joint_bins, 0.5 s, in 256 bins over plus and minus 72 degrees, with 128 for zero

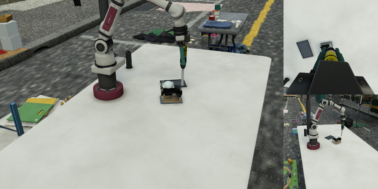R joints -7 19 96 -18 67 -21, 423 53 994, 14 3 -99, 17 -99 0, 31. Camera 815 -1242 1535, -39 79 -47, 91 42 -4

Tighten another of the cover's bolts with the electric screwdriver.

128 128 131 129 125 129 1
